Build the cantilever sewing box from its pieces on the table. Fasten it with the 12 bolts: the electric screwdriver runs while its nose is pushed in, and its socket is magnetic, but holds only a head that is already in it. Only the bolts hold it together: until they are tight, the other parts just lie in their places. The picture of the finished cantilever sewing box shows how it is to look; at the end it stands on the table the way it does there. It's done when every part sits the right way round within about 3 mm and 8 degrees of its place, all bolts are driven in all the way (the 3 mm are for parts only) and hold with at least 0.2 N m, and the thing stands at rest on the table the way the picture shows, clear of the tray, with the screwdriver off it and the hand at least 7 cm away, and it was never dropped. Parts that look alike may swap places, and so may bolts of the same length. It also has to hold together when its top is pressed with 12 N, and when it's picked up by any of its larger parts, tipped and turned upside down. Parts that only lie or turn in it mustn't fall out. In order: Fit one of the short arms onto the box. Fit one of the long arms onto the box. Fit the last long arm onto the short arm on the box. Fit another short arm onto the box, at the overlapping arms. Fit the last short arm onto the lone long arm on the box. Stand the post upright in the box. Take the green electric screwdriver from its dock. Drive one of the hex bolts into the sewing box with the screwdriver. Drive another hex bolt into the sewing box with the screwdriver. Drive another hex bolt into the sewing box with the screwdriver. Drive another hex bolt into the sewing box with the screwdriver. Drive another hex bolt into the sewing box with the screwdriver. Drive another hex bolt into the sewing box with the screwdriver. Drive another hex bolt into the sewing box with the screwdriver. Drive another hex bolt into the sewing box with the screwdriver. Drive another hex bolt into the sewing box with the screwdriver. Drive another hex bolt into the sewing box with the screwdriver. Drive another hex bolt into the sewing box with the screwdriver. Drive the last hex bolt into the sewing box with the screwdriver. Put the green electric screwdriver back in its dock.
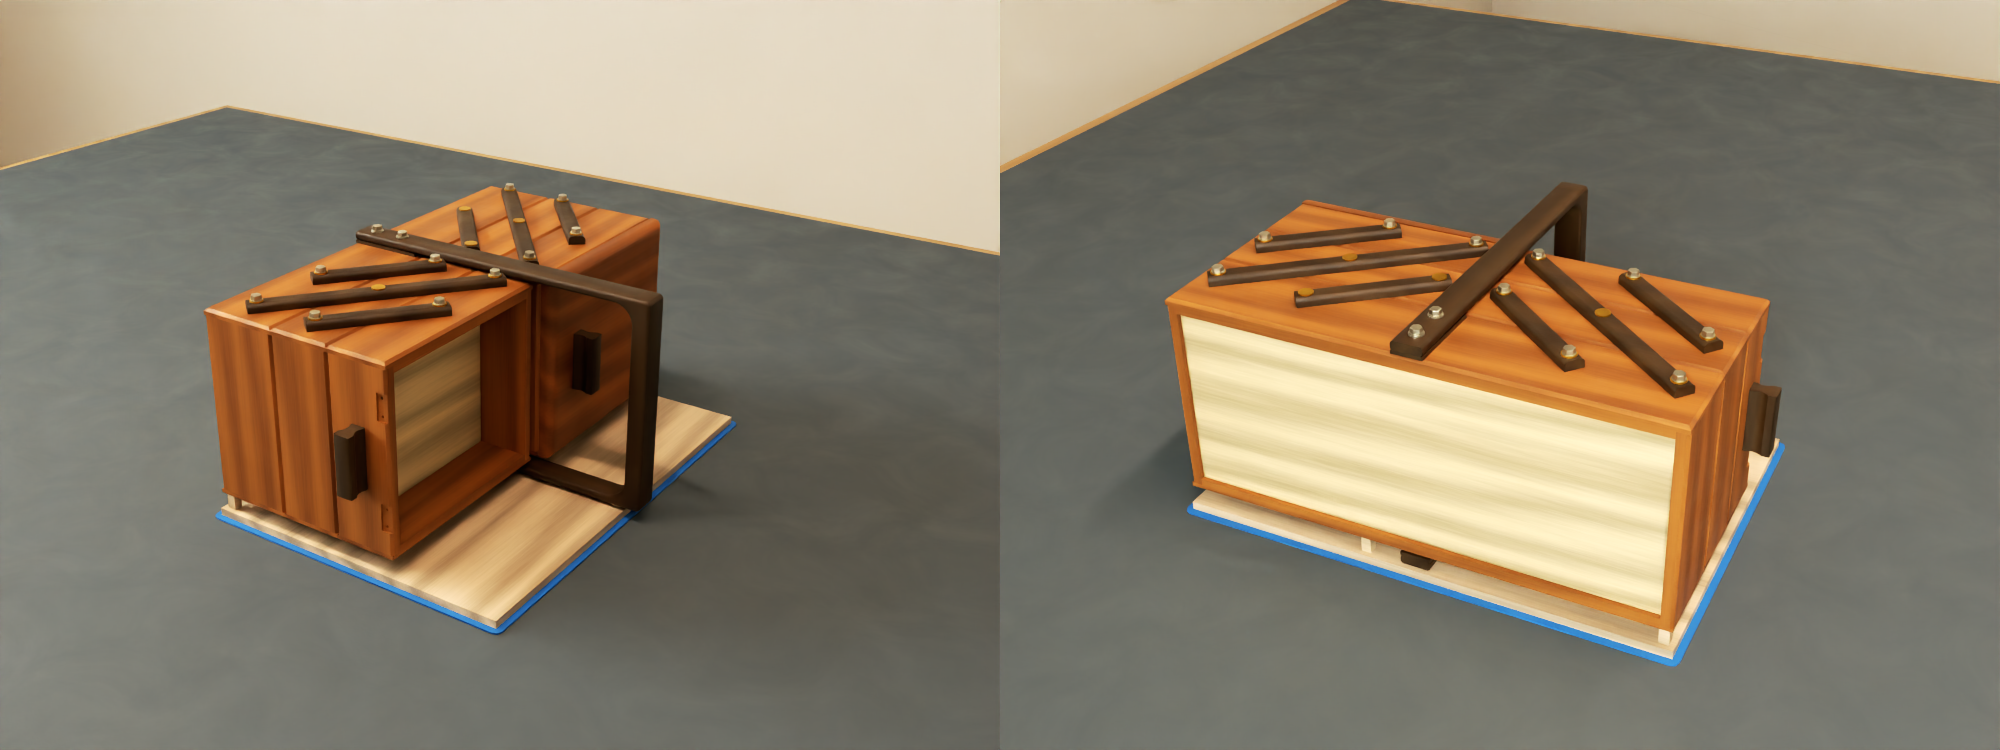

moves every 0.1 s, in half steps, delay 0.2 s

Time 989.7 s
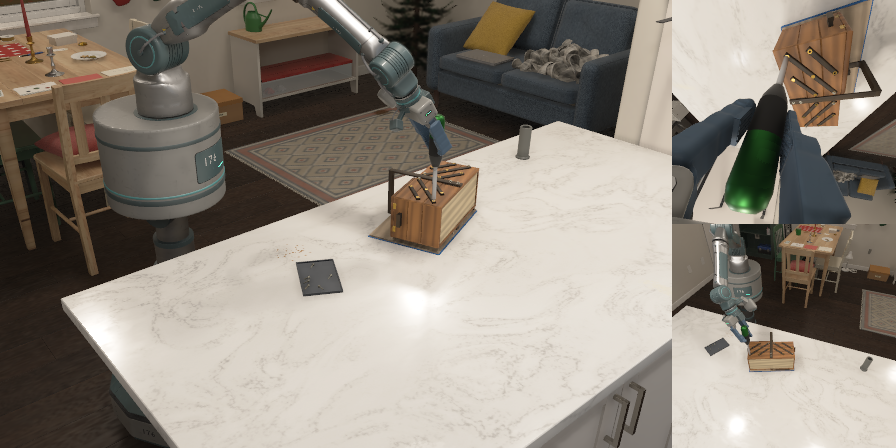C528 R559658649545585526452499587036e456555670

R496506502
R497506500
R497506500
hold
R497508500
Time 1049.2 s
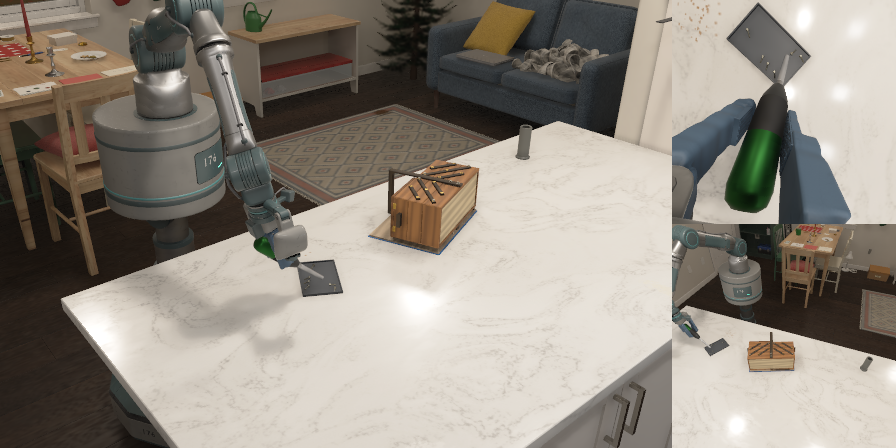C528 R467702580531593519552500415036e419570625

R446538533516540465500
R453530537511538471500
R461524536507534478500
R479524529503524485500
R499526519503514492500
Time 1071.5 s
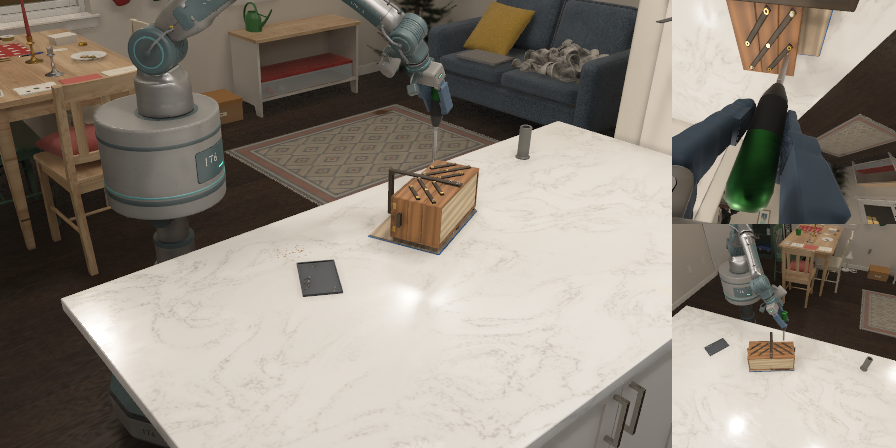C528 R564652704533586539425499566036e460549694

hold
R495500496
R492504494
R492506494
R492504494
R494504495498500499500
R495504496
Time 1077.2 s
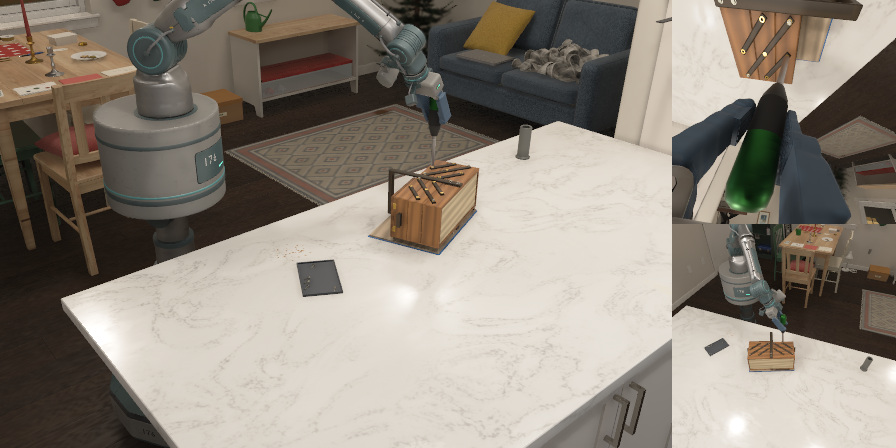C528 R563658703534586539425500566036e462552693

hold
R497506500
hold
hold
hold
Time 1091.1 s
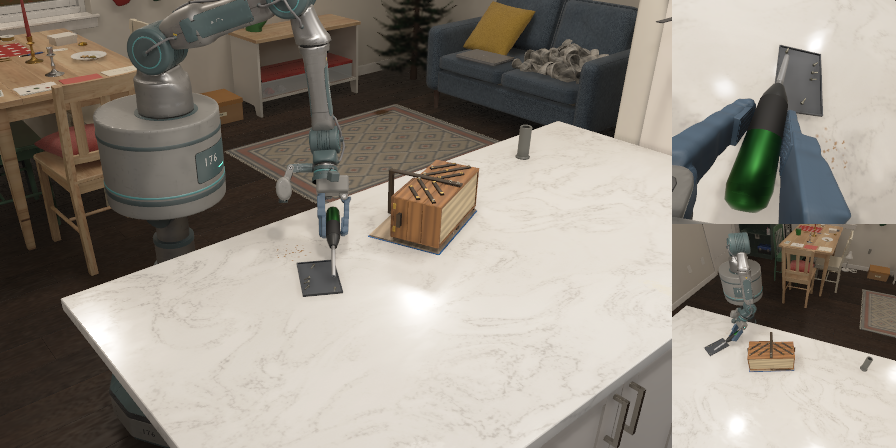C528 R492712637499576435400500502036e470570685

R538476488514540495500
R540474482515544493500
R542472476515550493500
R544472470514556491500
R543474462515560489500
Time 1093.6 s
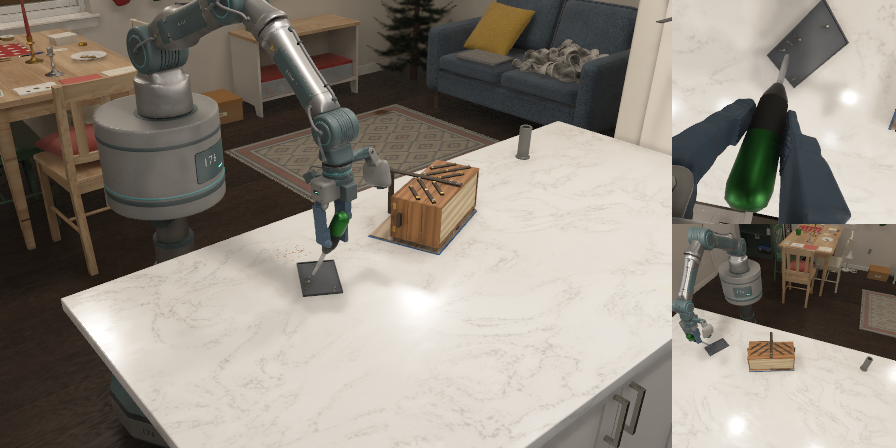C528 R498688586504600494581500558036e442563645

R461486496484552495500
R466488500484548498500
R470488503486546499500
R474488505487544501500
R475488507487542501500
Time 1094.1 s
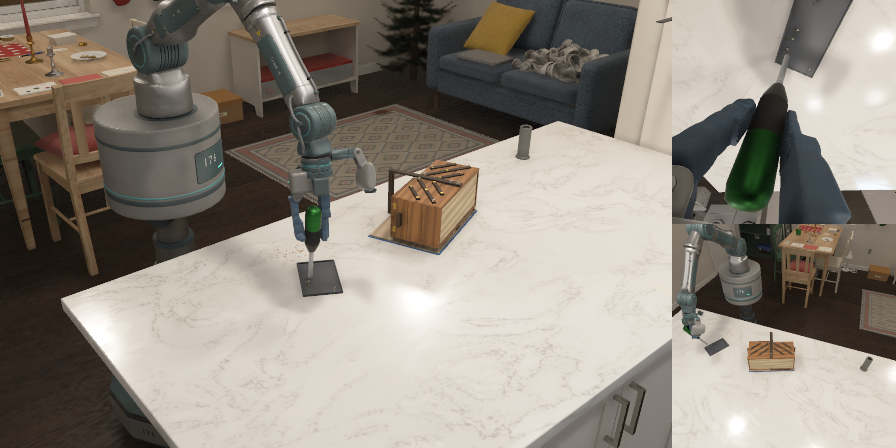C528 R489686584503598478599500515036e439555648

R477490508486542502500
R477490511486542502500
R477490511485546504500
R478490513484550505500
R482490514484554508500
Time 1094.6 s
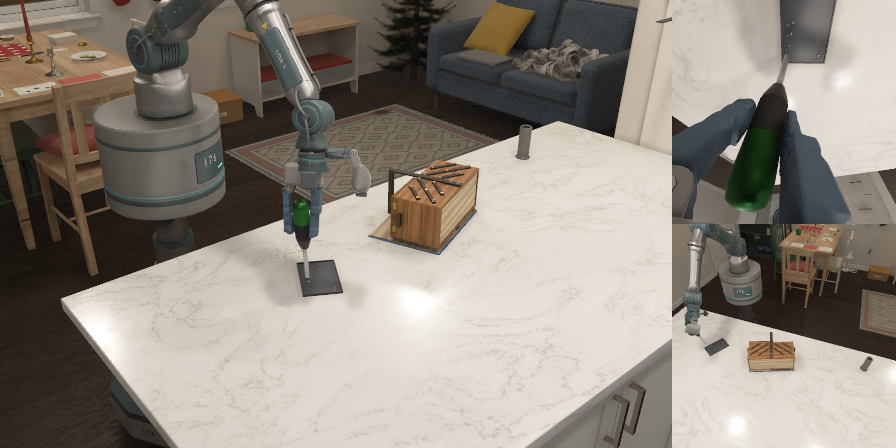C528 R483684585493594468598500478036e441553652

R487492515486558509500
R487496515486558509500
R488500513487552511500
R490504510490542510500
R495512506494528508500
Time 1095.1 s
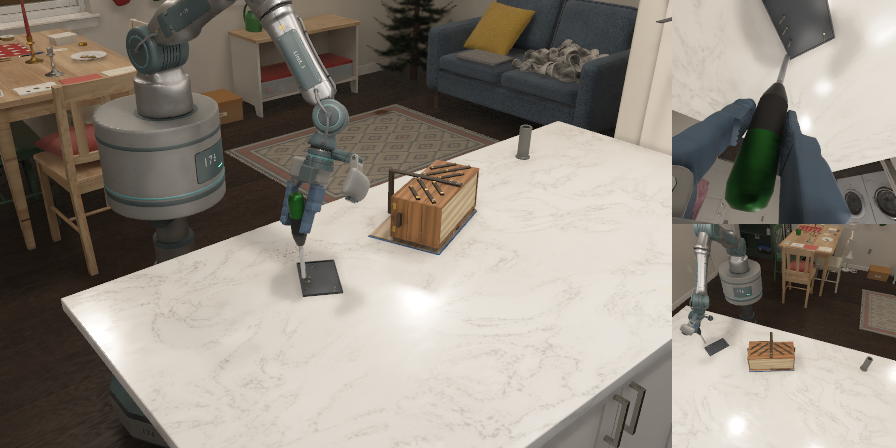C528 R479684588470589465576500435036e447559654

R495520504496518505500
R498512503
hold
hold
hold
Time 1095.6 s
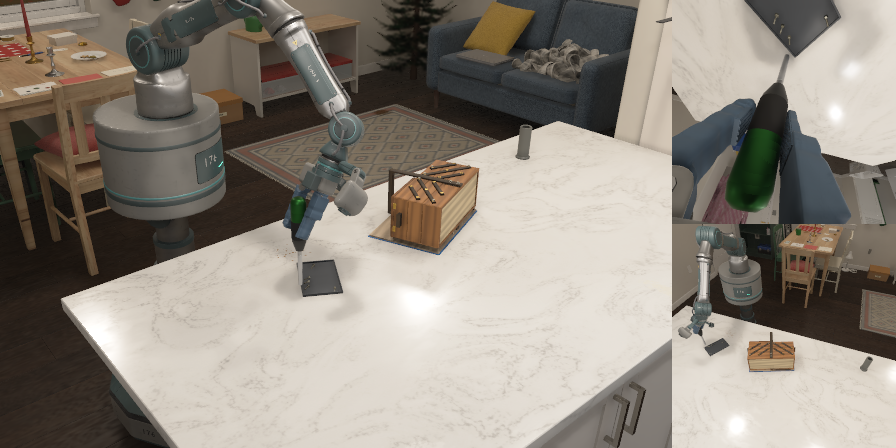C528 R478687588459585468562500422036e451565653

hold
R499496502499500502500
hold
hold
hold
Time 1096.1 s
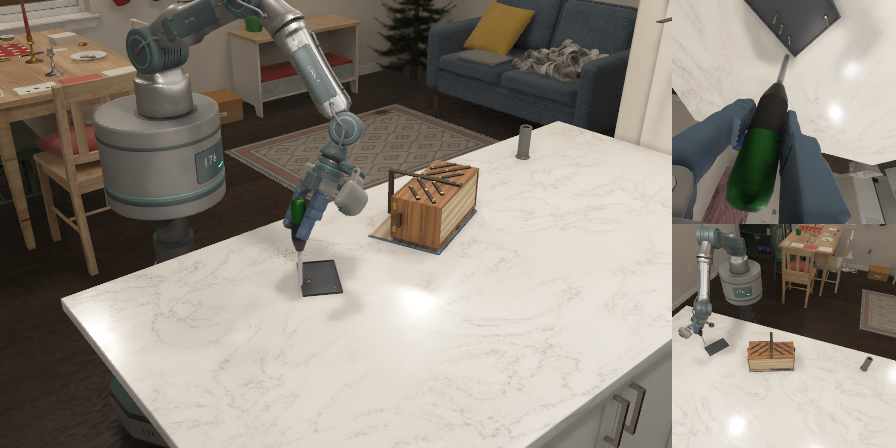C528 R478687588459585467563500422036e451565653

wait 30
R499488502503498500500
R500474497507496498500
R500468490512492494500
R501474481520486490500
R502490474528478486500
R504500468532472484500
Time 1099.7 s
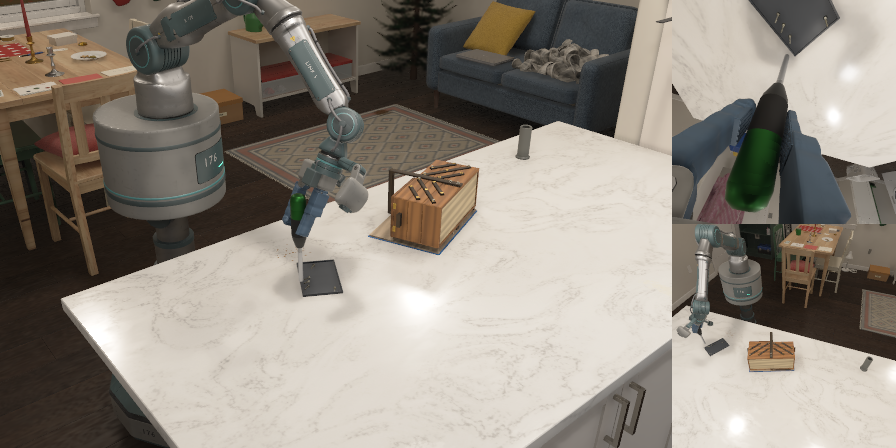C528 R478684587462588471566503425036e447562651

R502506470531470481500
R505506474528468479500
R505506479522464477500
R506504485519462477500
R507504488518462476500
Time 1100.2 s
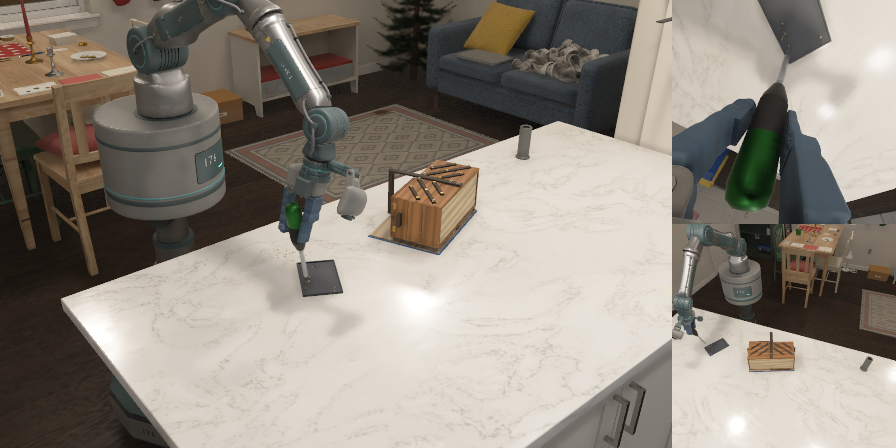C528 R480685579482598488583509446036e439563642

R510504490513462475500
R512502491509460474500
R514498498506460475500
R513496502503460475500
R514496505501460476500
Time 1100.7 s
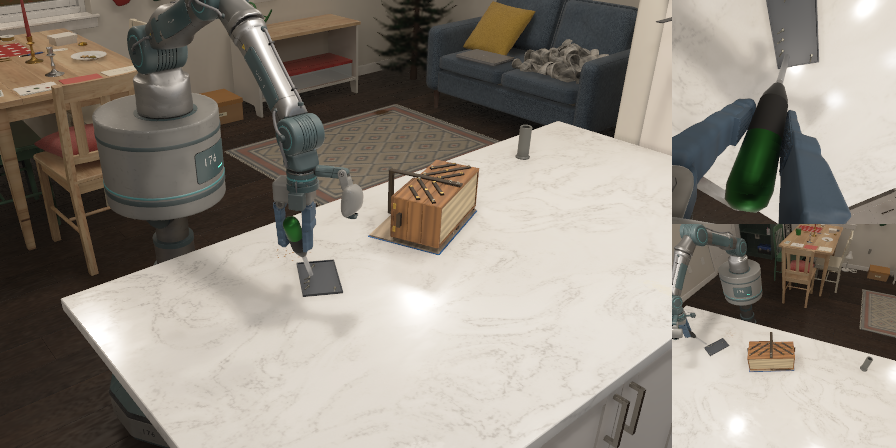C528 R482687576505600498597494478036e433563637

R512494507498460476500
R515492511495460476500
R514490515492460477500
R514488518491460478500
R516486519487462481500
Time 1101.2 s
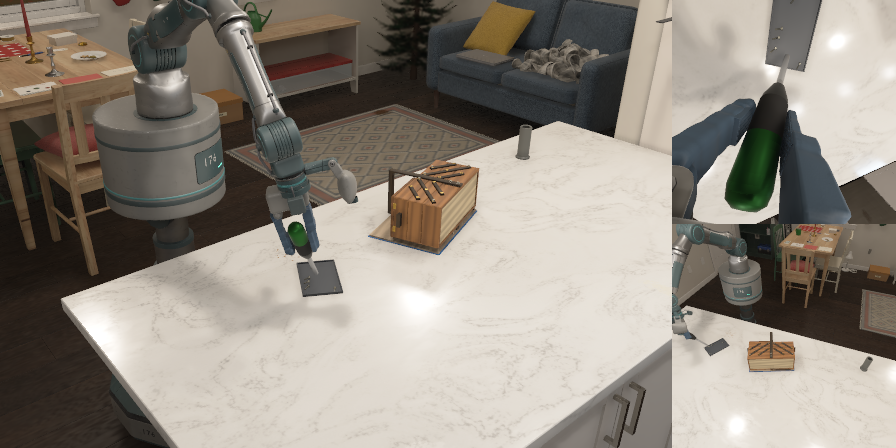C528 R486687577526596502596474512036e429561635

R515486521486464482500
R514486525482464484500
R513486527481464486500
R515484531478464486500
R514484532478464489500
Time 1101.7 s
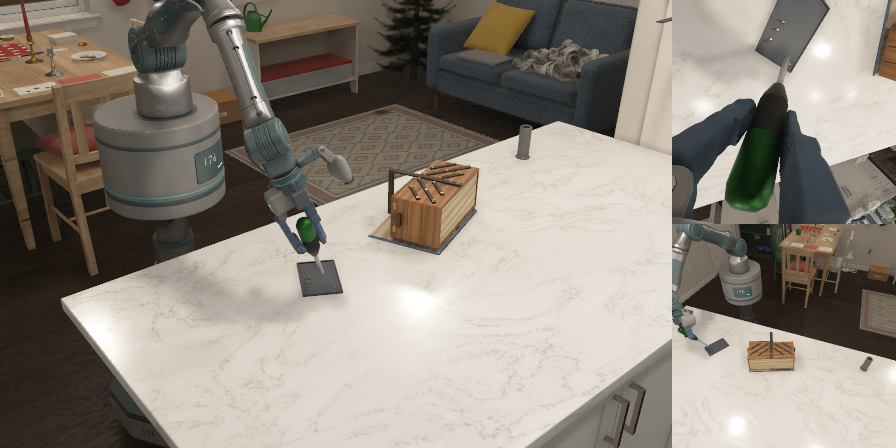C528 R491685582541591501581463546036e427557637

R513486537477464491500
R513486537476464492500
R513488539474466495500
R515490541472466497500
R515492543471464499500
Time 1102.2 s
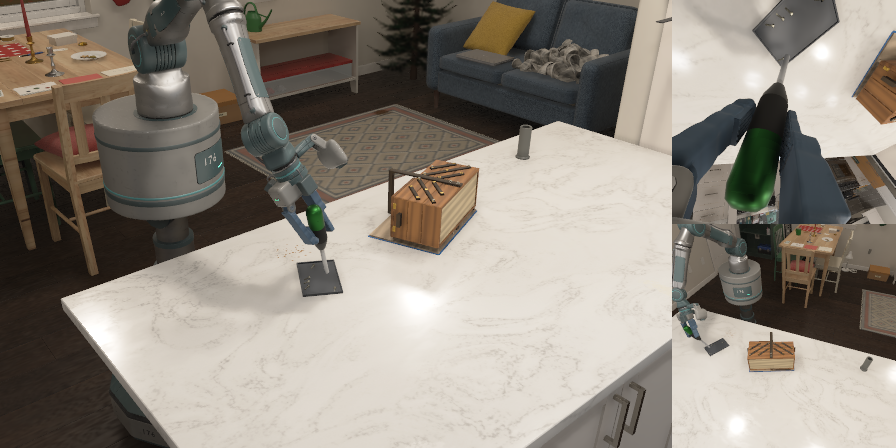C528 R495683590550587498558469575036e428552641

R515496543473464500500
R515498543473464503500
R515502543473466503500
R514510538478470503500
R511520528485480504500
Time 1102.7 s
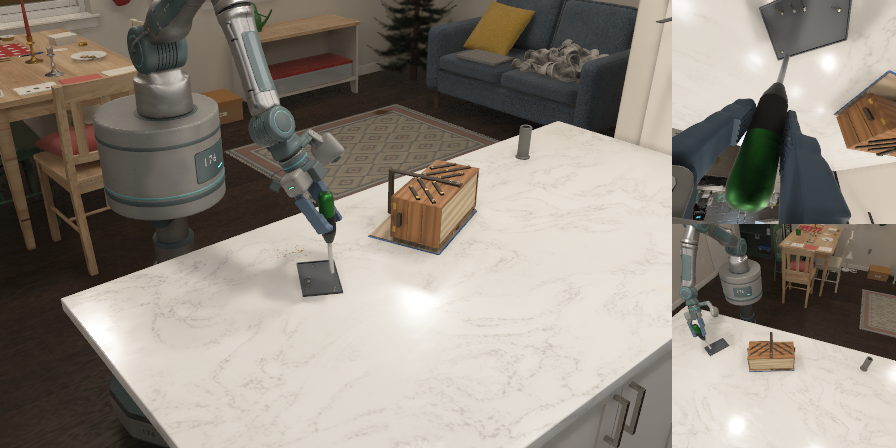C528 R499683600551585492532489594036e431549647

R507522518490488503500
R501512508
hold
hold
hold
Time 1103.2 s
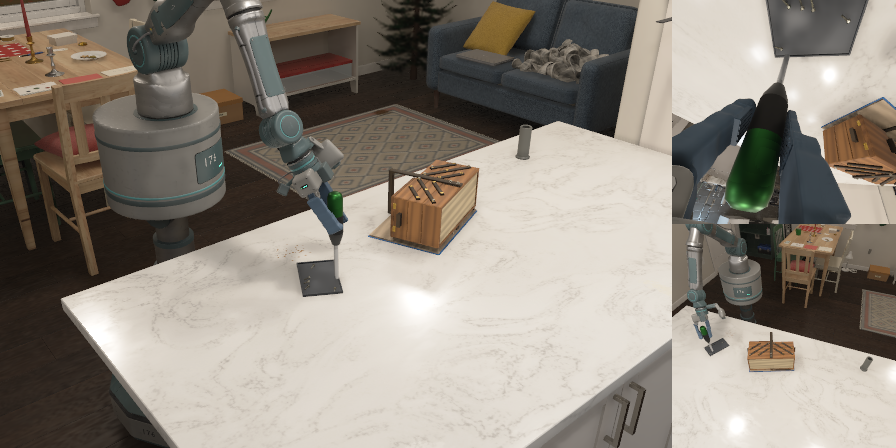C528 R501687604551586490520500598036e434551648

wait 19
R498496503
R497500498
R494506491
R492510484
R491514486
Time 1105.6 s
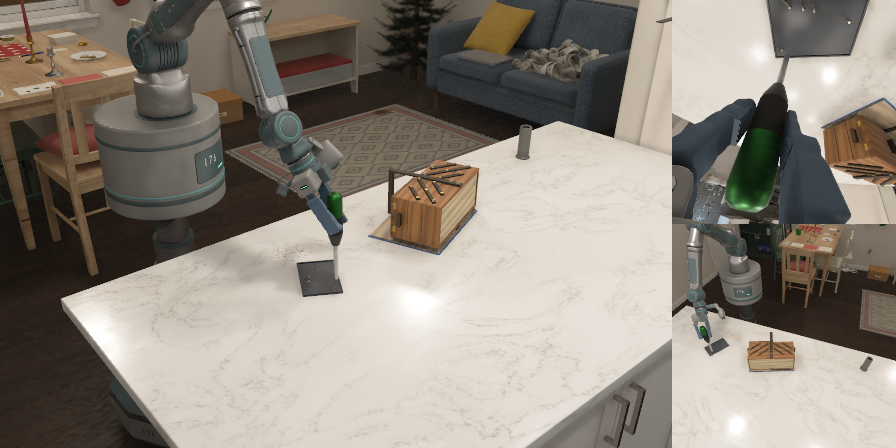C528 R501688603551586490520500598036e434552647

R495512494
R497510500
R498504503
R498500503
hold
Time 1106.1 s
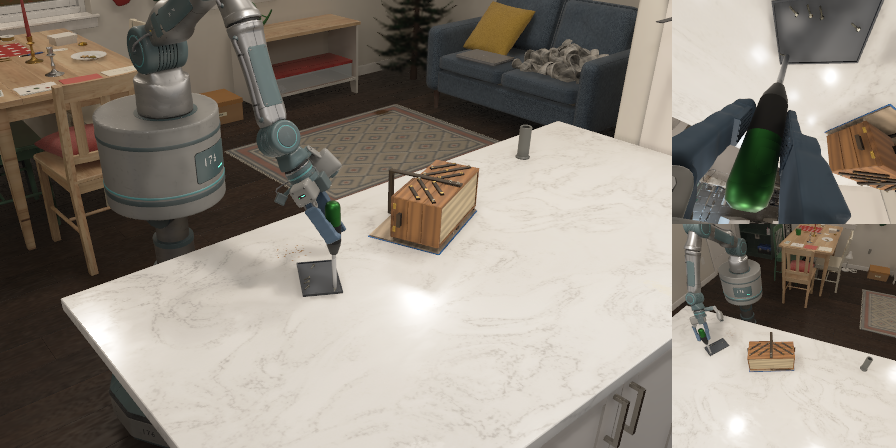C528 R500692601551585490520500598036e435555645

hold
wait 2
R498498503498496499500
R495498504498488499500
R494498505500478500500
R492498507500466500500
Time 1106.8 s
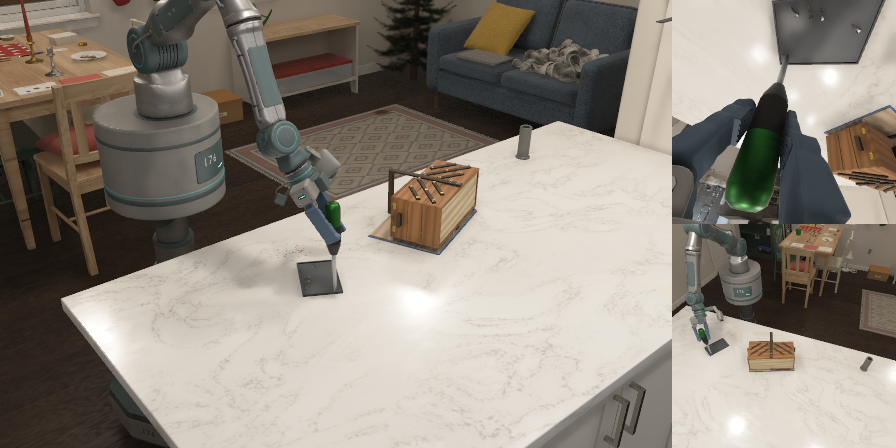C528 R500692601552585491516500599036e434555644

R491498508500458500500
R490498507500452500500
R488498506500450500500
R488498506500450500500
R489498505499450502500
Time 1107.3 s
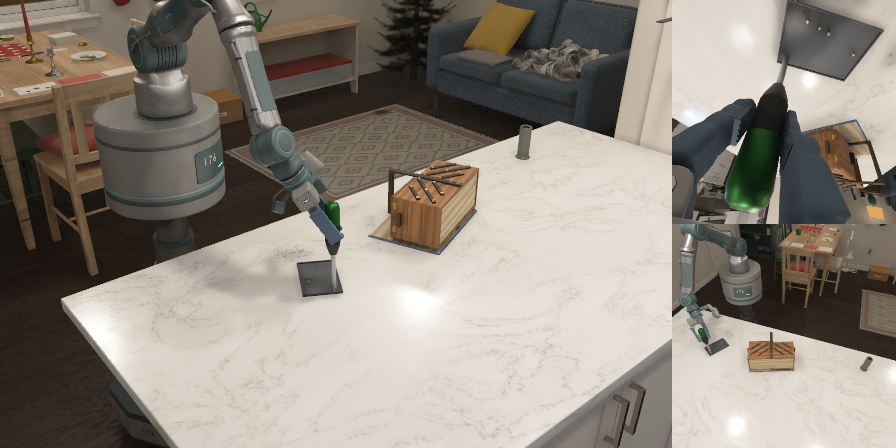C528 R498692602551585511480500598036e431559639

R489498505499450502500
R488498503500450500500
R488498503498450499500
R489498502498450499500
R490496500500450500500
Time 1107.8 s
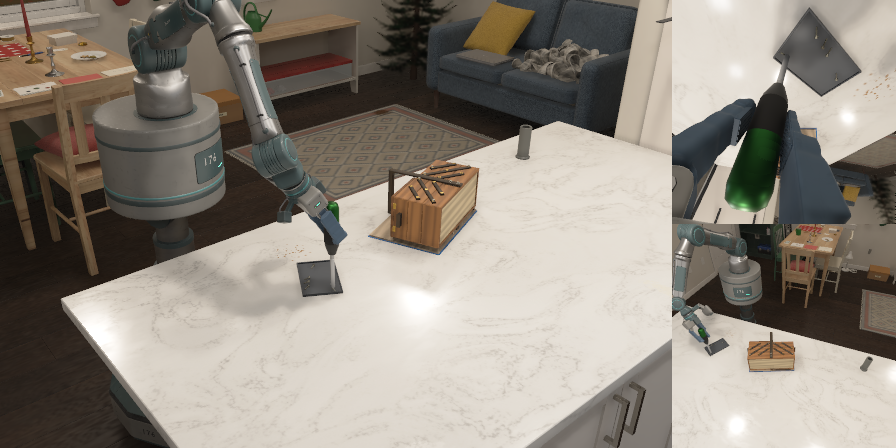C528 R495692602541585532439499580036e431566634

R490496500500450500500
R491496498500450500500
R493496500498450499500
R491496498498450499500
R491496498498450499500
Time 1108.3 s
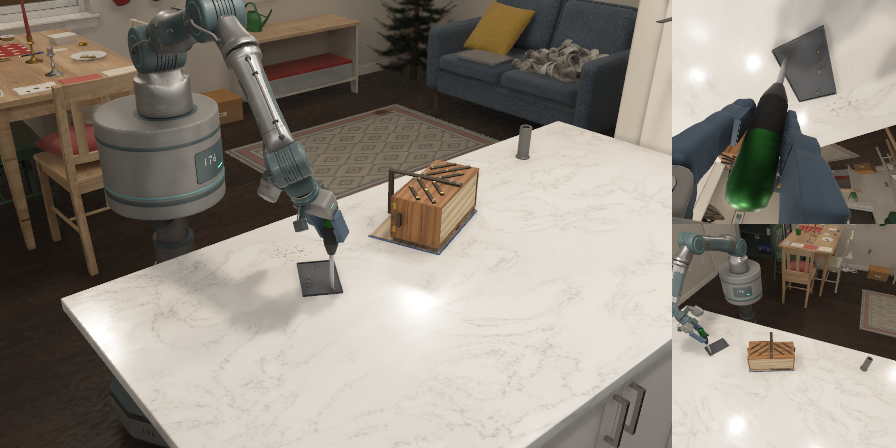C528 R492692601523585547411499545036e435576631

R492496497500450500500
R494496498500450500500
R492496497498450499500
R492498497498454499500
R495498496500460500500
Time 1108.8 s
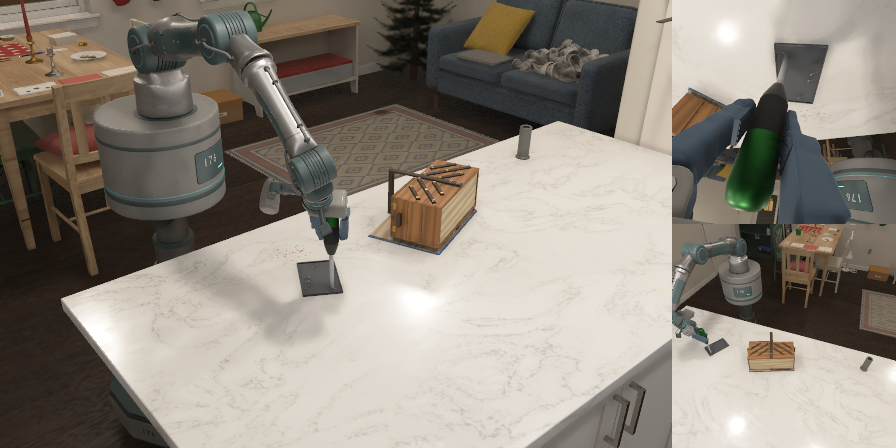C528 R490692600501585552400500502036e440587631

R497498498500468500500
R497498500498482499500
hold
hold
R498496503500500500500
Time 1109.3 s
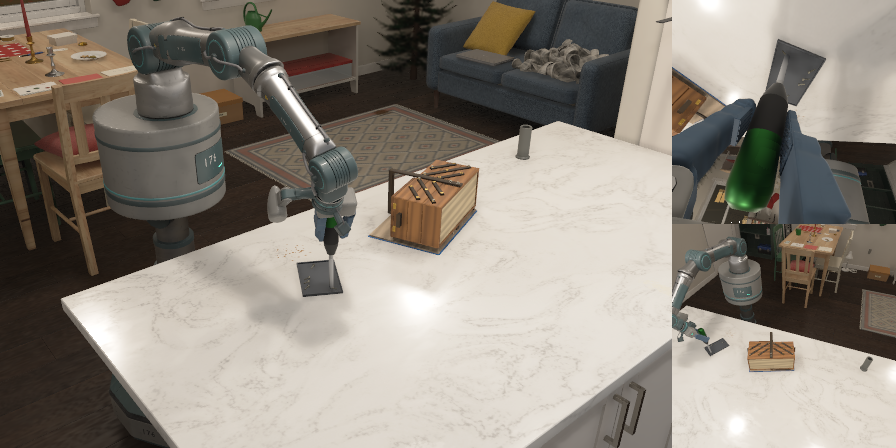C528 R490692599489585551402500480036e443593632

hold
hold
hold
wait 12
R499498502500498500500
R499498502500490500500
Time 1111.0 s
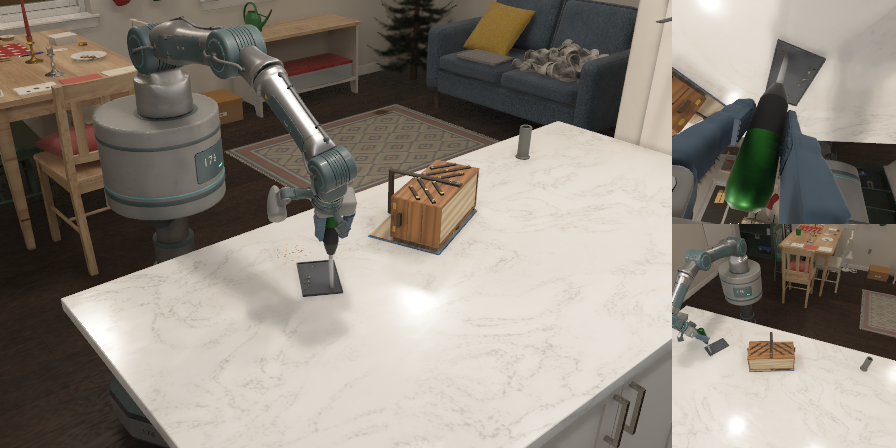C528 R490692599489585551402500480036e443593632

R497498500500480500500
R497498500500474500500
R497498498500472500500
R497498498500472500500
R497498500498472499500
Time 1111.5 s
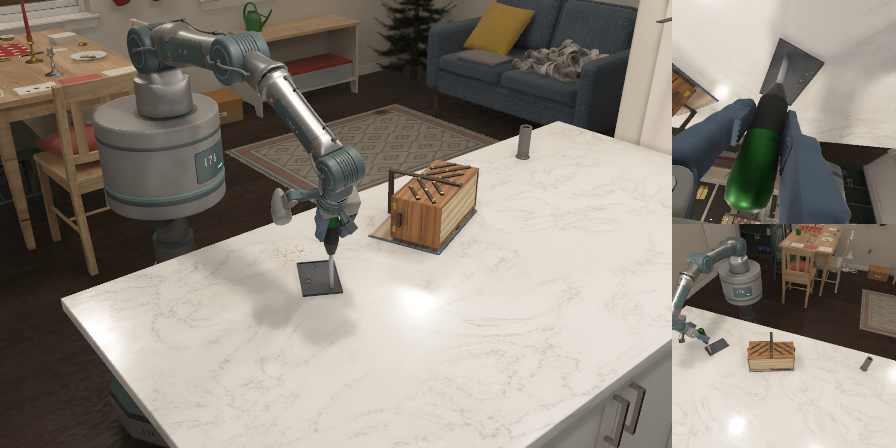C528 R490692598481585549407500464036e445599633

R497498500498472499500
R500498500497472500500
R500498500499480502500
R500498503
hold
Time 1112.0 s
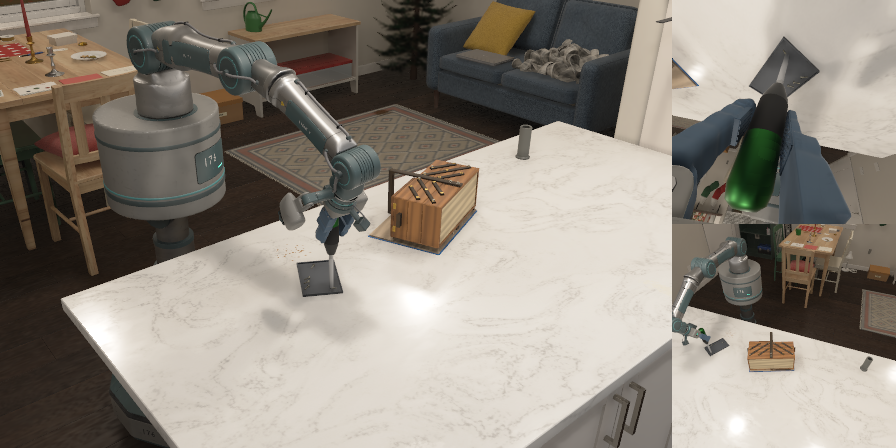C528 R490692597469585543418499443036e448605635

hold
hold
hold
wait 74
R496490505500504500500
R495476506500510500500
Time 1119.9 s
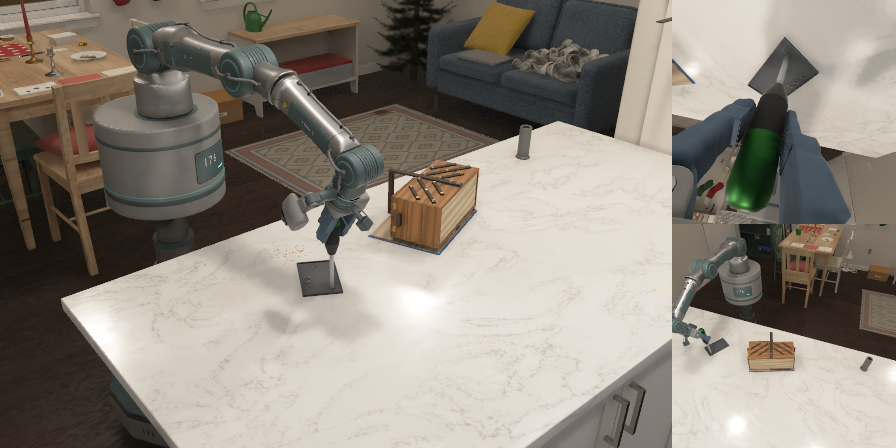C528 R490692597469585543418499443036e449605635

R494472508500522500500
R493474510498534499500
R489482512500546497500
R488482513500554497500
R488482513501554498500
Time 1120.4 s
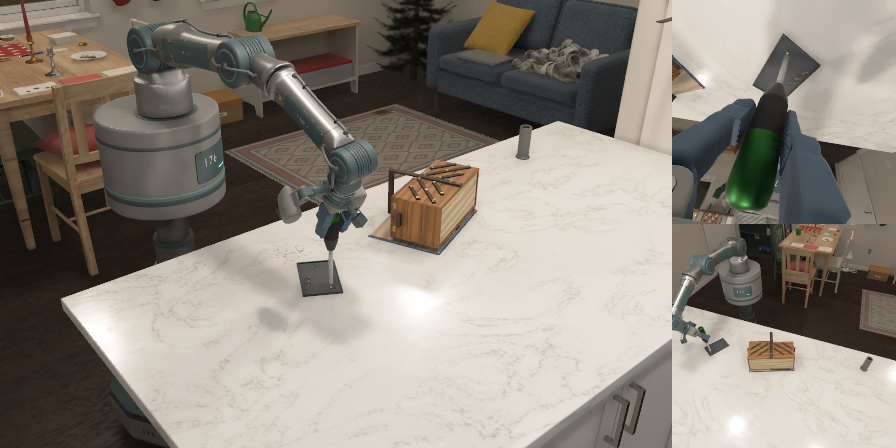C528 R489688598477585547409499459036e445594634

R491484513501548498500
R493492510501538498500
R494500508501526498500
R495502506500514500500
R498498503
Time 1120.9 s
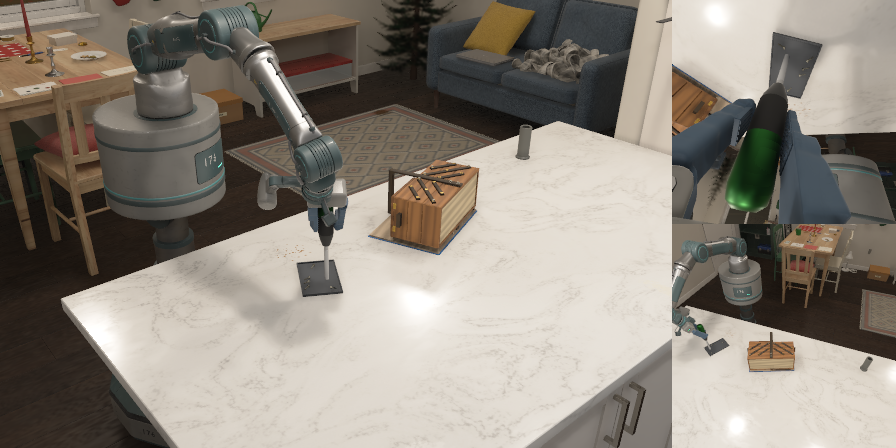C528 R487687600499585552400500498036e438582632

hold
R499496502
hold
hold
hold
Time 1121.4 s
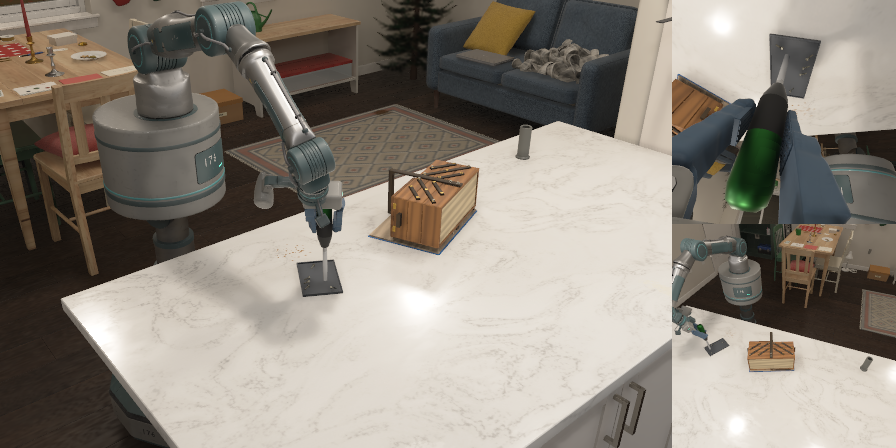C528 R487687601501585552400500502036e438581632

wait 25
R504498501
R511504498
R514510498
R514512498
R509510502500500497500
R503508502
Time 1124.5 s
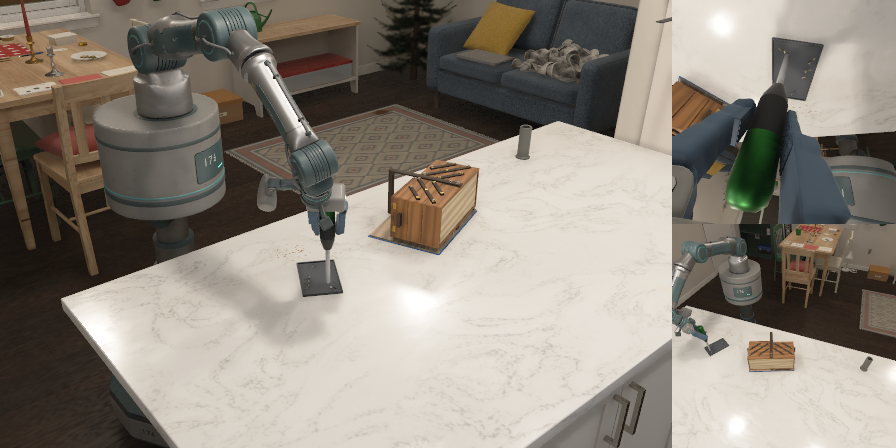C528 R489689600501585552400499502036e439586631

R498504503
R498500503500500500500
hold
hold
hold
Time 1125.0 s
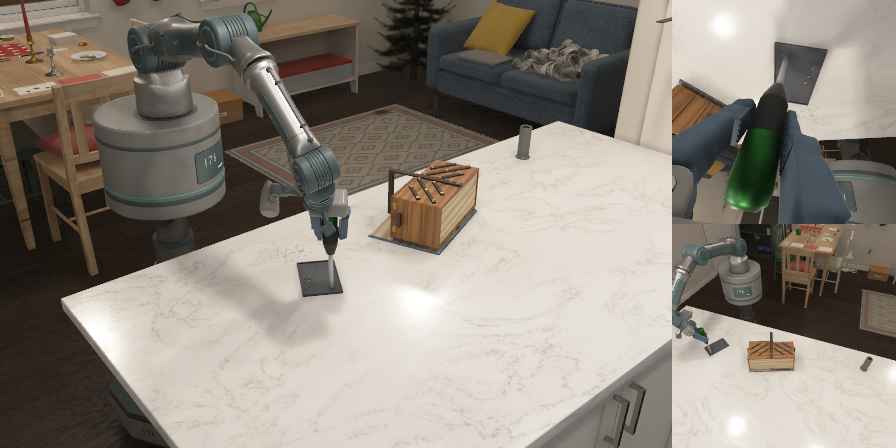C528 R490692600501585552400500502036e440587631

hold
R499498502500498500500
R497498500500492500500
R497498500500482500500
R497498500500476500500
R498498499500472500500
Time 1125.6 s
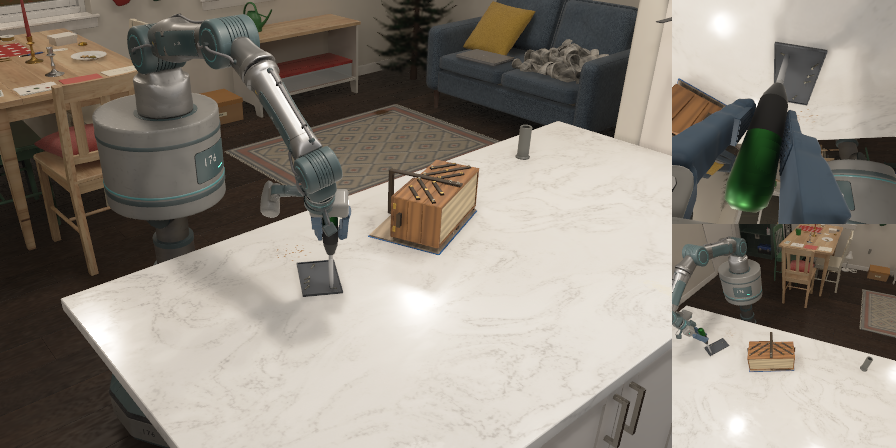C528 R490692599499585553400500498036e440589631

R497498498500474500500
R496498499498476499500
R496498502498486499500
hold
hold
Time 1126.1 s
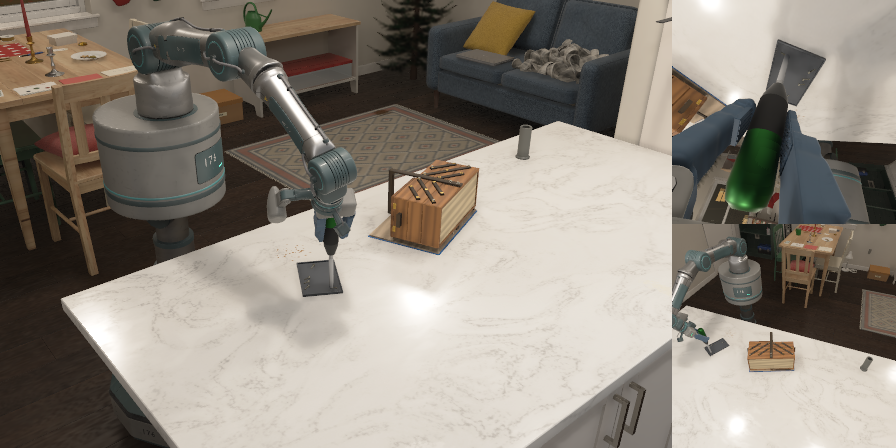C528 R490692598488585551403501477036e443595632

hold
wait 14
R499498502500496500500
R497498500500486500500
R497498500500478500500
R497498500498476499500
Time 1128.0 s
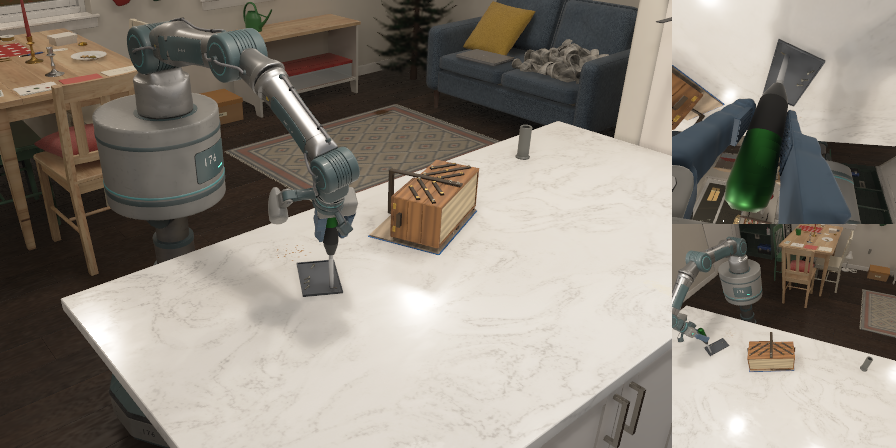C528 R490692598486585551404500472036e444597632

R497498500498478499500
R497498500
R499494502500498500500
R499482504499506502500
R501472506498514503500
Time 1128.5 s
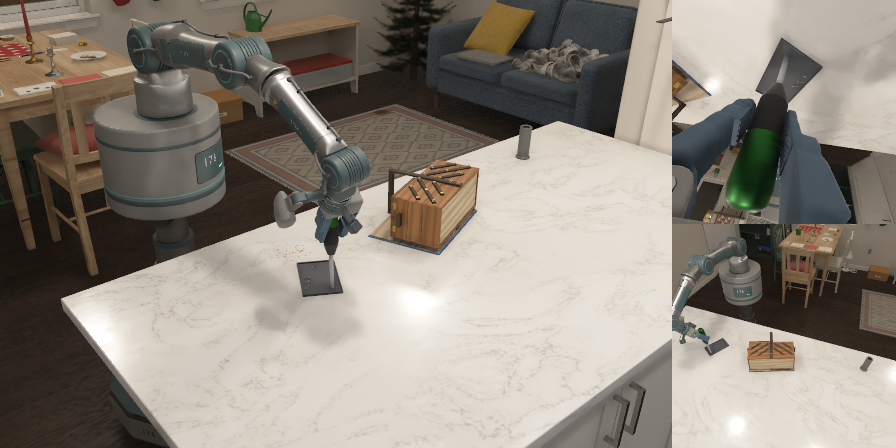C528 R489692597479585548409501459036e445600633

R503472510498528506500
R505482511500540507500
R507492510500550510500
R510492507500556510500
R514492505500560510500
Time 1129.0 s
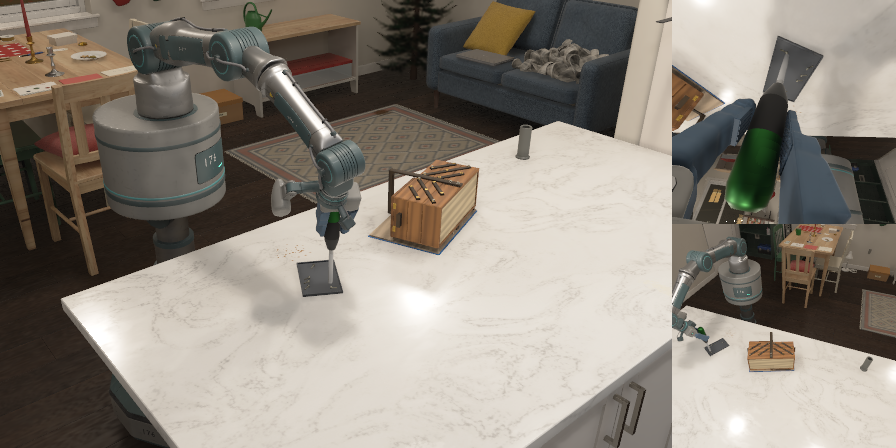C528 R491688599487585552401494485036e444594632

R513490502502560511500
R516492499502560514500
R515492493503562512500
R513494489506562512500
R509494484508560513500
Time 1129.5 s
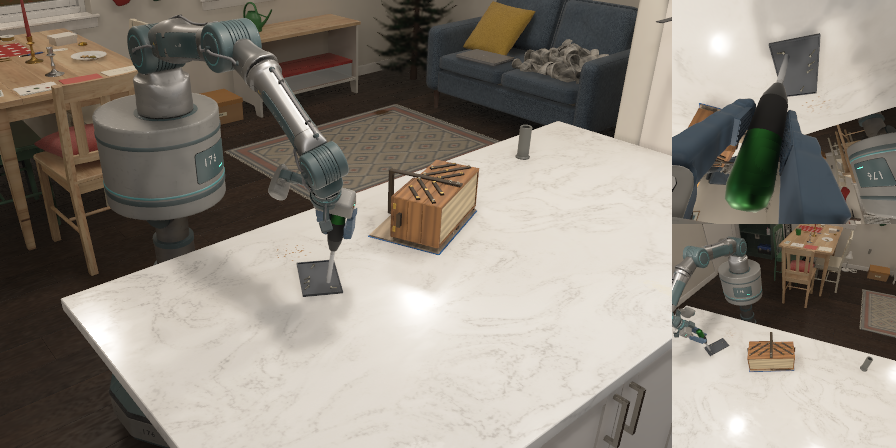C528 R495688598506584554409483537036e440589631

R507494480508560513500
R507496478509560512500
R502496477511560513500
R499498474513560512500
R497500473513560512500
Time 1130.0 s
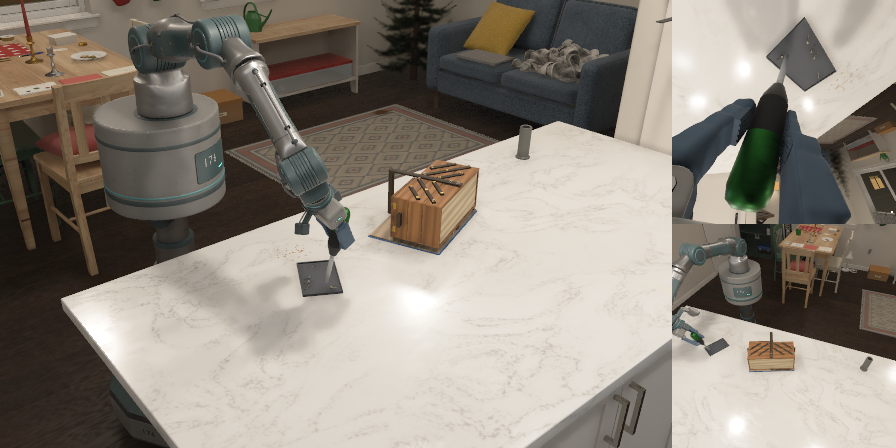C528 R497688593525581553443469576036e435587628

R494500471516558512500
R491502468516558512500
R488506466518558513500
R484506468519558511500
R480506470522558511500
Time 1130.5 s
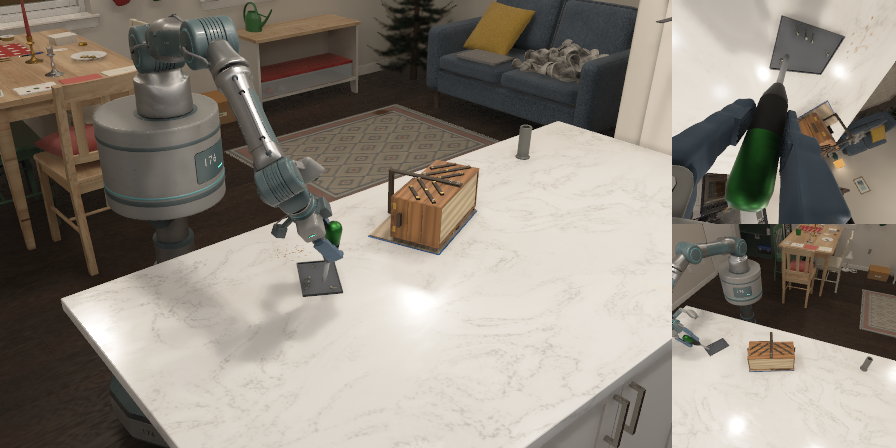C528 R496689585542578546492453588036e429587624

R478508469522556511500
R475510469523556512500
R471512472525556513500
R467512474526556512500
R463514476528554513500
